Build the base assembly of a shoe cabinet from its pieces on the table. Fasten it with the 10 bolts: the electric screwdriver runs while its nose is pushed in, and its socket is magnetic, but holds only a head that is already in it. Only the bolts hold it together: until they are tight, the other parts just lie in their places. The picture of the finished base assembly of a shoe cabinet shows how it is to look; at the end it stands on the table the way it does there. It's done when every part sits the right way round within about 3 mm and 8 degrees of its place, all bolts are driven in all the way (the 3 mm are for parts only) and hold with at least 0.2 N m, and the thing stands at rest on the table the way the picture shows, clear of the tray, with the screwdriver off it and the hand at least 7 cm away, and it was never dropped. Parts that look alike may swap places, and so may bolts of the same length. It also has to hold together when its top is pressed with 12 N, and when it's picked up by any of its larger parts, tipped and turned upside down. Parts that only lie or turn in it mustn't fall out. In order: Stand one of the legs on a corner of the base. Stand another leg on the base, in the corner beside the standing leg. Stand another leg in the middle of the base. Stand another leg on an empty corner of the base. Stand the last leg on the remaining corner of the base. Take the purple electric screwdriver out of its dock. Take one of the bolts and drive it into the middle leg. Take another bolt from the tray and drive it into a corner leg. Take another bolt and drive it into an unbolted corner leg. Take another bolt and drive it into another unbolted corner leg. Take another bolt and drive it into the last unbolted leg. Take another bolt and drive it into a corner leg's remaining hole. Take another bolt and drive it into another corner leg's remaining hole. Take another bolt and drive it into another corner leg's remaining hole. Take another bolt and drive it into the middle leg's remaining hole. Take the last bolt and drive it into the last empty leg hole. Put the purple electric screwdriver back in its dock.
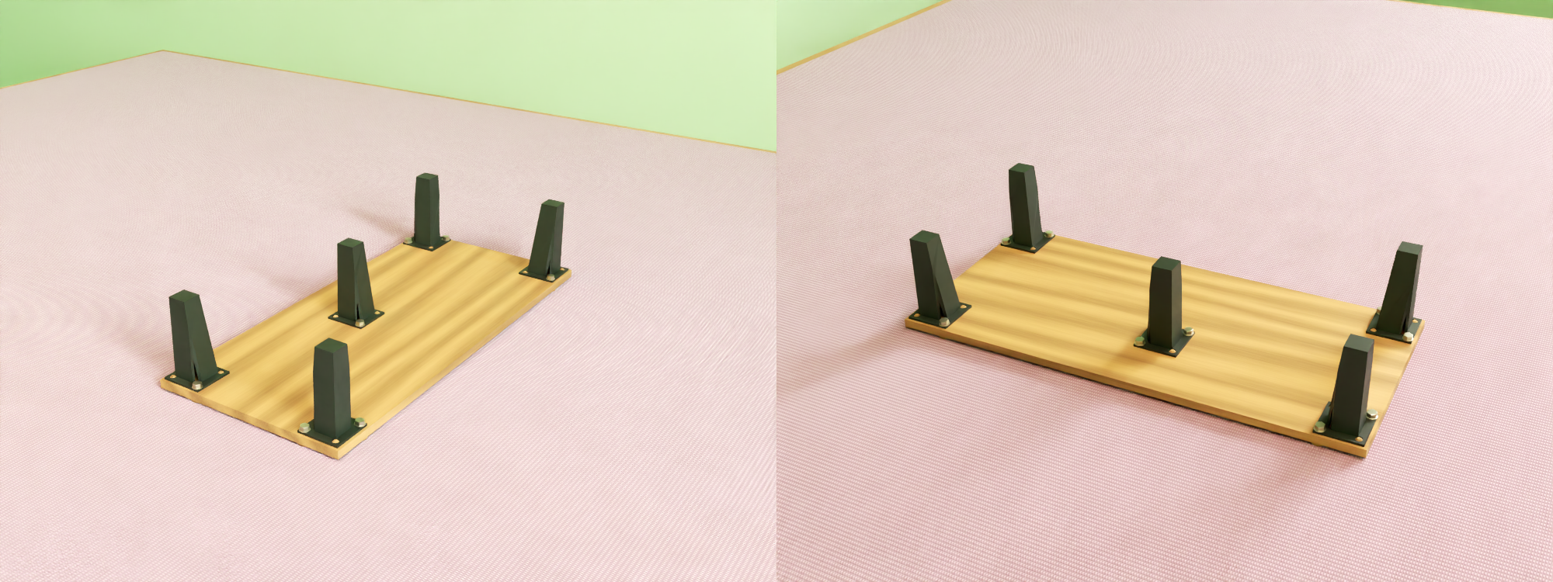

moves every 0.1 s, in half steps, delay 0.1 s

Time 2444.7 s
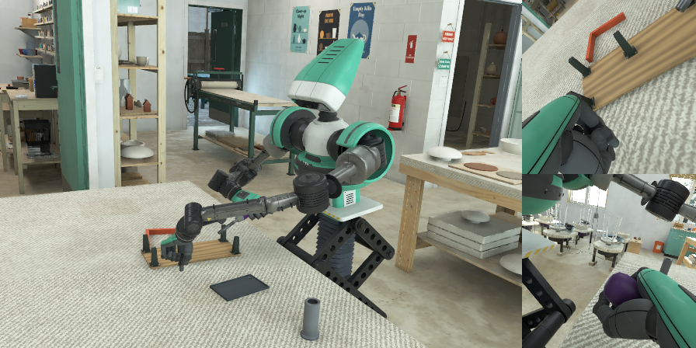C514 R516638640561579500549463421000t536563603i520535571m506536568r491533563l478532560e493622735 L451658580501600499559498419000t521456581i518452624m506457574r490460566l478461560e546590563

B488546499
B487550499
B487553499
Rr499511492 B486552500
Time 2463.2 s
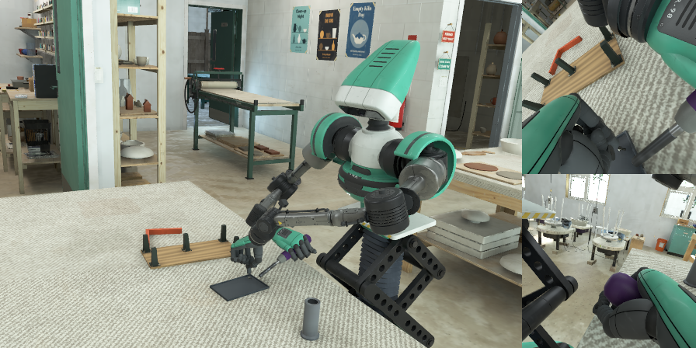C514 R549657607560580501549464421000t535563603i520535571m505536568r491533563l478532560e529626703 L500660588500600499561499421000t521456581i518452624m506457574r490460566l478461560e582587526

R500498500 L498514492
L498506486
L498502486
L498500490
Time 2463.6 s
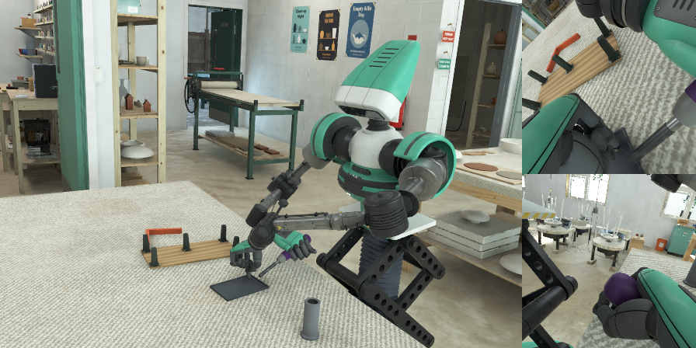C514 R549657607560580501549464421000t535563603i520535571m505536568r491533563l478532560e529626703 L500662585500600499561499421000t521456581i518452624m506457574r490460566l478461560e583588526

L498498494
L500498494
L500500494
L500500498
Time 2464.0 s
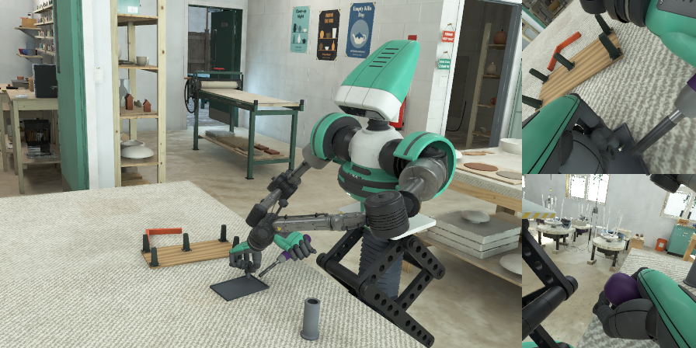C514 R549657607560580501549464421000t535563603i520535571m505536568r491533563l478532560e529626703 L500662584500600499561499421000t521456581i518452624m506457574r490460566l478461560e583588526

L500496500
L500486502
L496478494
L487480466
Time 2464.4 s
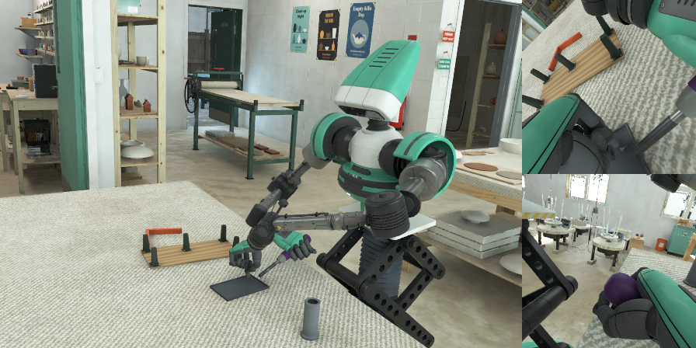C514 R549657607560580501549464421000t535563603i520535571m505536568r491533563l478532560e529626703 L499661584500600499561499421000t521456581i518452624m506457574r490460566l478461560e583588526

Ri502510483l501509490 L478488437
L473494419
L471498415e498504502
L467500415
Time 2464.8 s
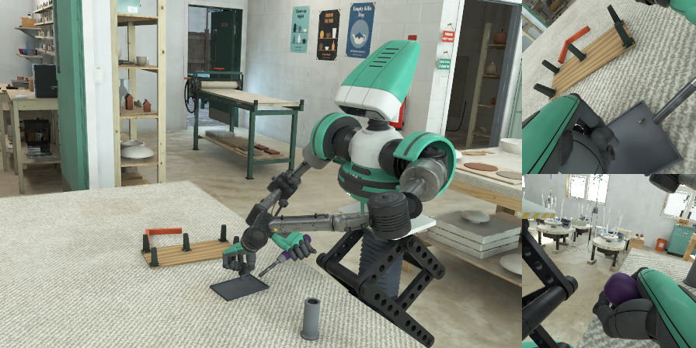C514 R549657606560580501549464421000t535563603i520535571m505536568r491533563l478532560e529626703 L494659569500600499561499421000t521456581i518452624m506457574r490460566l478461560e584589525

L465500415
L469500417
L473498425
L480498445
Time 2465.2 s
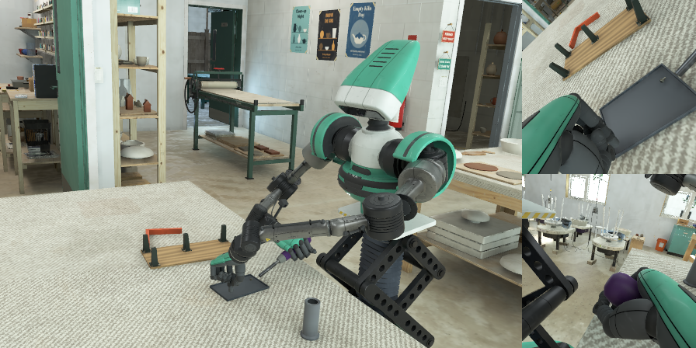C514 R549657607560580501549464421000t535563603i520535571m505536568r491533563l478532560e529626703 L487659552500600500561499421000t521456581i518452624m506457574r490460566l478461560e580591528

Rm502510490 L487498466
L494498486
Rl500508489
Rm501509489
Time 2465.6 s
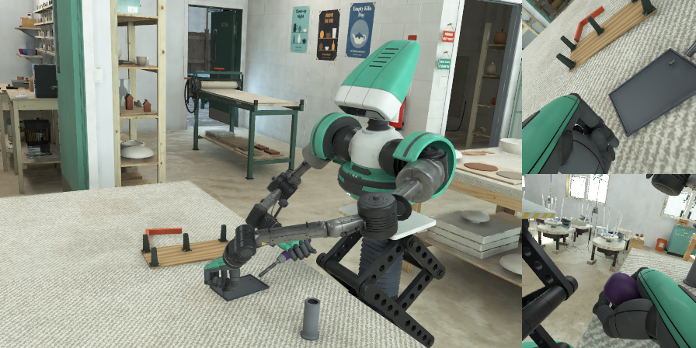C514 R549657607560580501549464421000t536563603i520535571m506536569r491533563l478532560e529626703 L485658547500600499561499421000t521456581i518452624m506457574r490460566l478461560e579591530

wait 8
Rl501509490
hold
hold
hold
hold
Rr498511493
hold
hold
hold
hold
hold
hold
Rl500509490
Rm501509488
hold
hold
Rr499511492
hold
hold
Ri501510484
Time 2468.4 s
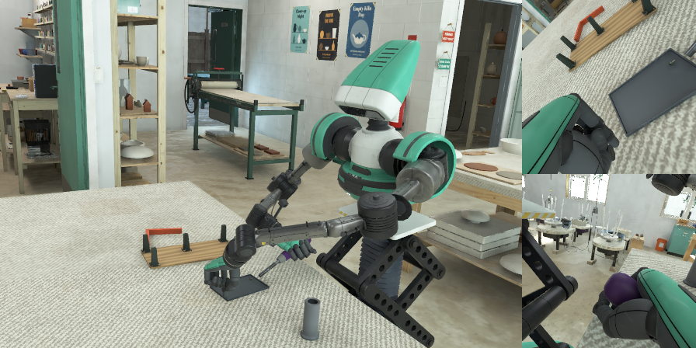C514 R549657607560580501549464421000t535563603i520535571m505536568r491533563l478532560e529626703 L485658547500600499561499421000t521456581i518452624m506457574r490460566l478461560e579591530

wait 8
Ri502510484
Rm501509489
Rr499512493
hold
hold
hold
hold
R496498504r499511492
R490498510
R481498521498498500500
R467496535
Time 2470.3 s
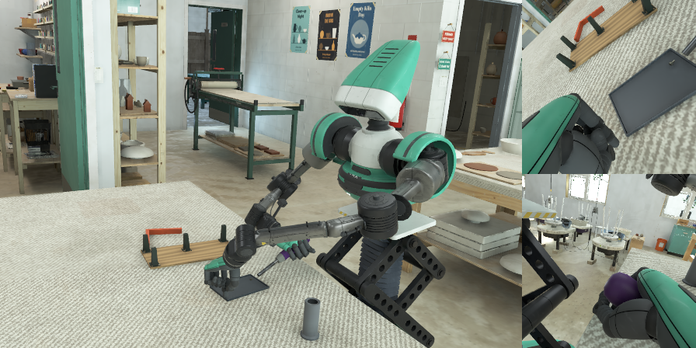C514 R548657608560580501549464421000t535563603i520535571m505536568r491533563l478532560e529626704 L485658547500600499561499421000t521456581i518452624m506457574r490460566l478461560e579591530

R454494548500498502500 L502498504
R444490556500498502500 L509500516
R442490558500496502500 L515500534e514492486
R446490556 L526500555
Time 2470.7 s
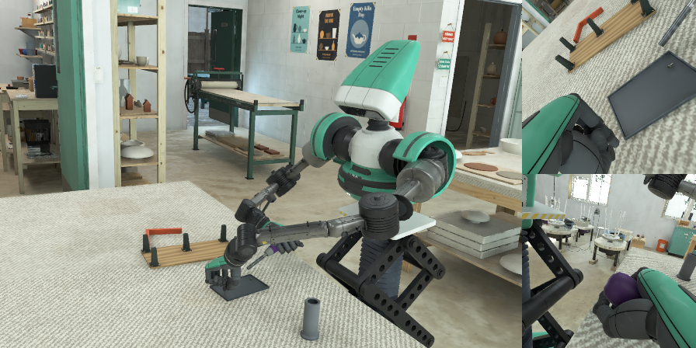C514 R536655620560580501551463422000t535563603i520535571m505536568r491533563l478532560e527621711 L487659551500600499561499421000t521456581i518452624m506457574r490460566l478461560e580590529

R456492548 L535498575
R469494533500498500500 L541498585
R481498521 L539496587
L539498587e508486492
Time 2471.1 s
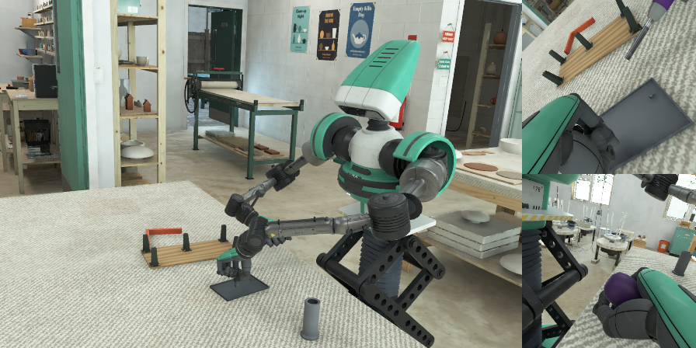C514 R529655627560580502551463422000t535563603i520535571m505536568r491533563l478532560e526618714 L494658567500600499561499421000t521456581i518452624m506457574r490460566l478461560e585589524

L539502587
L539502583
L534506567
L519512539
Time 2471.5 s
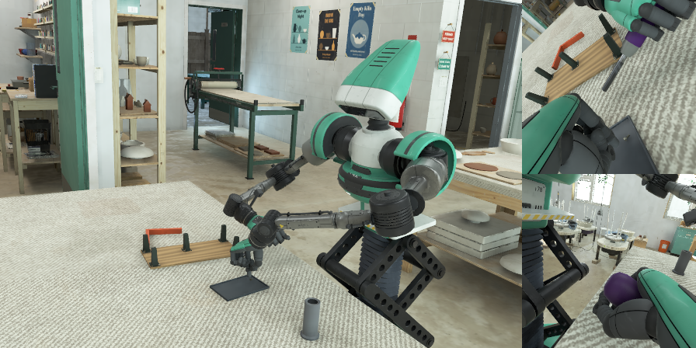C514 R529655628560580502551463422000t535563603i520535571m505536568r491533563l478532560e526617714 L501659582500600499561499421000t521456581i518452624m506457574r490460566l478461560e585587524

L508520514e494502502
Rl500509491 L500516498
L496508490
L494500488
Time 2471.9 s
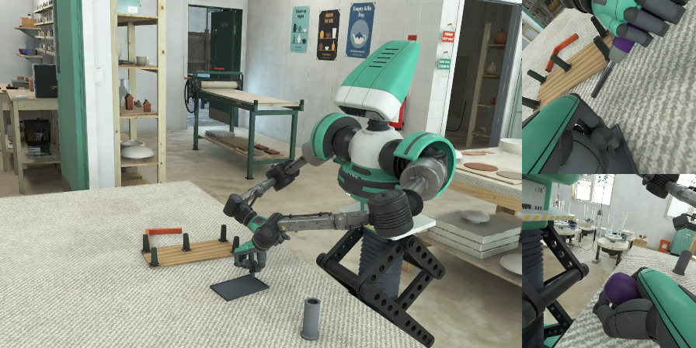C514 R529655627560580502552464422000t535563603i520535571m505536568r491533563l478532560e526618714 L503662584500600499561499421000t521456581i518452624m506457574r490460566l478461560e585587524

L496500488
L496500488
L494500486
Ri502510483 L494500486
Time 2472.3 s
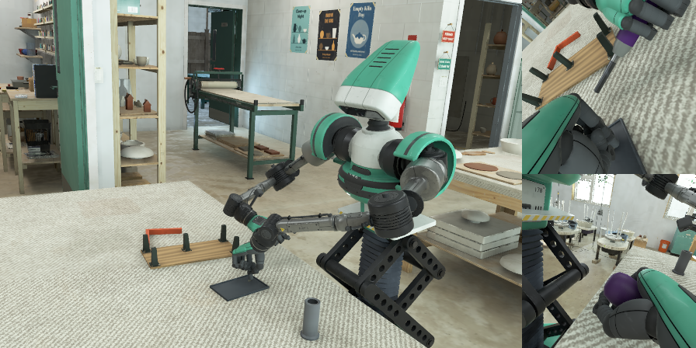C514 R529655628560580502552464422000t535563603i520535571m505536568r491533563l478532560e526618714 L502662582500600499561499421000t521456581i518452624m506457574r490460566l478461560e585588524

L494498486
Rl500509490 L494498488i499499500
L494498488
L494498488
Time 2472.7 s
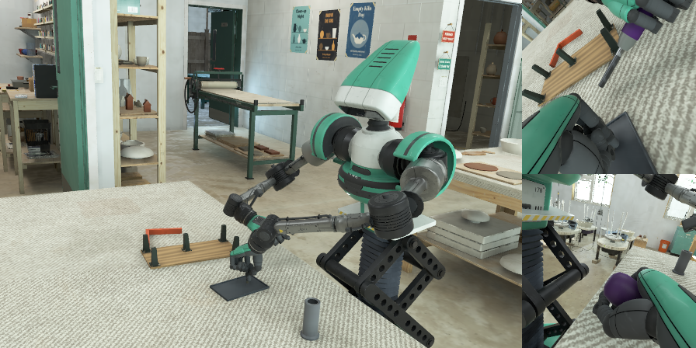C514 R529655628560580502552464422000t535563603i520535571m505536568r491533563l478532560e526618714 L500662579500600499561499421000t521456580i517454624m506457574r490460566l478461560e585588524

L494498488
L494498490i500498501
L496498494
L498498496
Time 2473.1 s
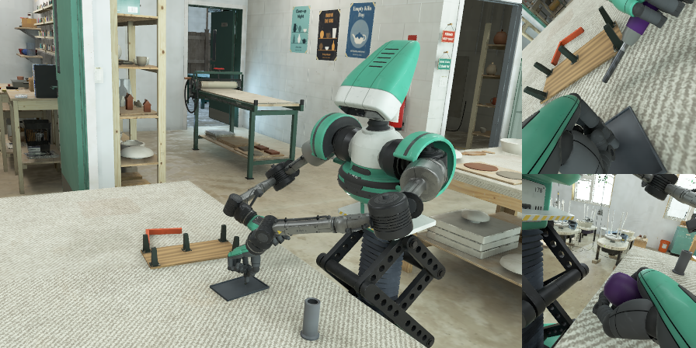C514 R529655628560580502552464422000t535563603i520535571m505536568r491533563l478532560e526618714 L499662577500600499561499421000t521456581i517453624m506457574r490460566l478461560e585589524

L498498496
hold
L500494500
L502488502
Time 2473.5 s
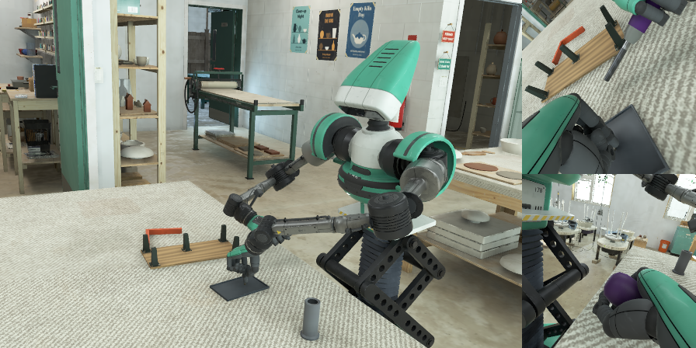C514 R529655628560580502552464422000t535563603i520535571m505536568r491533563l478532560e526618714 L498662577500600499561499421000t521456581i518452625m506457574r490460566l478461560e585589525

L500482494
Rl500508489 L493482472
L482488449
L476496433
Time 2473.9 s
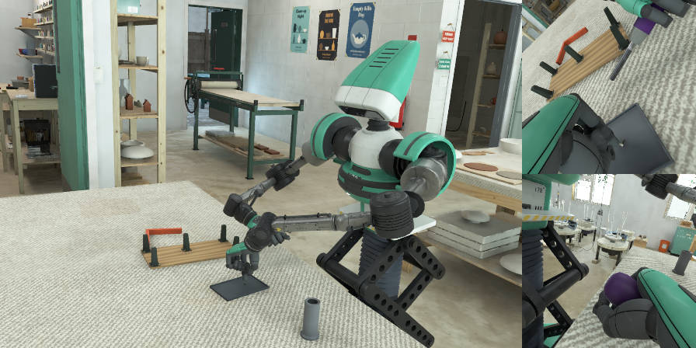C514 R529655628560580502552463422000t536563603i520535571m505536568r491533563l478532559e526618714 L496658571500600499561499421000t521456581i518452625m506457574r490460566l478461560e585588524

L471500425
Rl501509490 L469498425e484502511
L470496429
L472496431
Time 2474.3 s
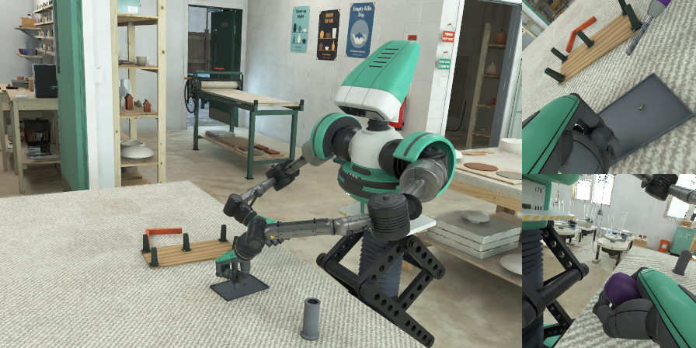C514 R529655628560580502552464422000t536563603i520535571m505536568r491533563l478532559e526618714 L490658556500600500561499421000t521456581i518452625m506457574r490460566l478461560e583589526

L478498441
L485498458
Rr498511492 L491496476
L496498490
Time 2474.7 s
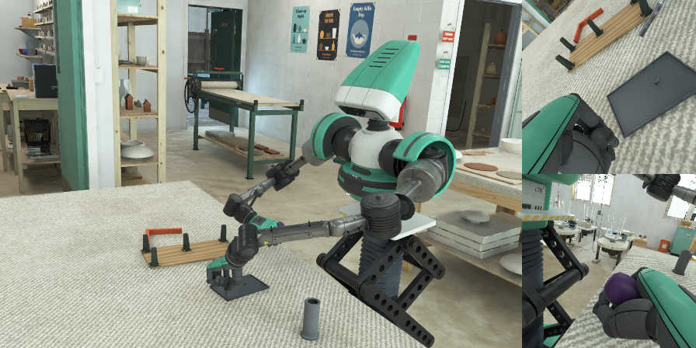C514 R529655627560580502552464422000t536563603i520535571m505536568r491533563l478532559e526618714 L487658547500600500561499421000t521456581i518452625m506457574r490460566l478461560e580590528

hold
hold
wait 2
Rr499512493
Rm501510490
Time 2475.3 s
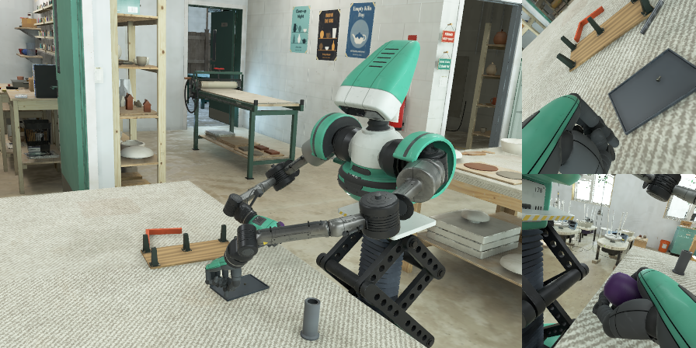C514 R529655628560580502552464422000t536563603i520535571m505536568r490533562l478532559e526618714 L486658547500600499561499421000t521456581i518452625m506457574r490460566l478461560e580590529

hold
hold
hold
Rm501509489
Rl500509490
hold
hold
Ri501510484r499511492
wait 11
Ri502510483
hold
hold
hold
hold
Rm501509488
hold
hold
hold
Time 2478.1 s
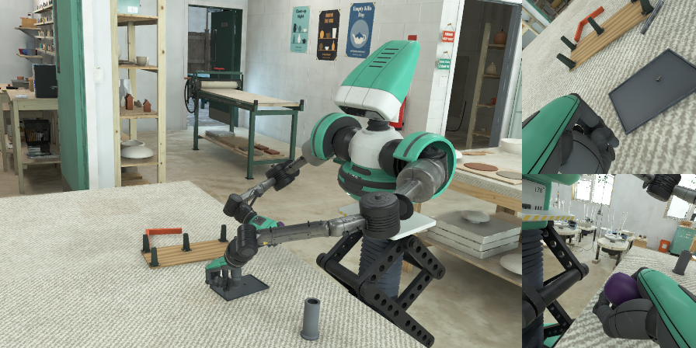C514 R529655628560580502552464422000t535563603i519535571m506536568r490533563l478532560e526618714 L486658547500600499561499421000t521456581i518452625m506457574r490460566l478461560e580590529

hold
hold
hold
Rm501509489
hold
hold
hold
Ri502510484
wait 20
Rm502509489
hold
hold
hold
hold
hold
Rm501509489
hold
hold
hold
hold
hold
hold
hold
hold
hold
hold
hold
hold
hold
hold
hold
hold
hold
hold
Ri501510483l501509491
hold
hold
hold
hold
hold
Rl500509490
hold
Rr498511493
hold
hold
Ri502510483m501509489
Rr499511492
hold
hold
hold
hold
hold
hold
Rl500508490
hold
hold
L502500508
L507500518
L513500540
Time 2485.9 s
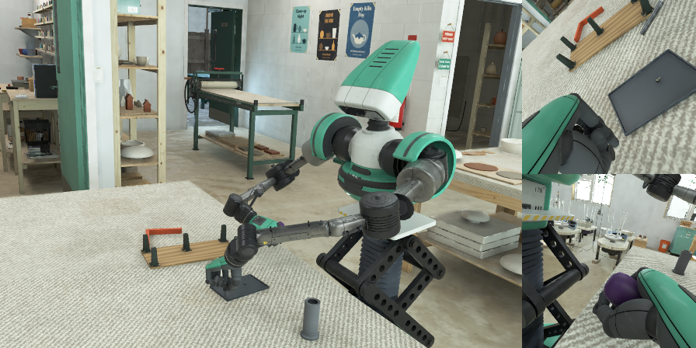C514 R529655628560580502552464422000t535563603i520535571m505536568r491533563l478532560e526618714 L486658548500600499561499421000t521456581i518452625m506457574r490460566l478461560e580590529

L522500561
L529500577e517488483
L535500585
L535500587
